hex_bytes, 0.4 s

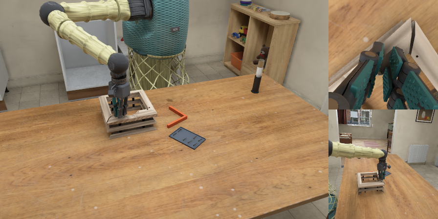R -189 686 1047, -3 100 -5, -81 0 58, 12. Base. Camera 816, 1 54 84, 100 -1 0

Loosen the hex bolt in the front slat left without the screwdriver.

7FF83980A7DC800AC1FA9800800800
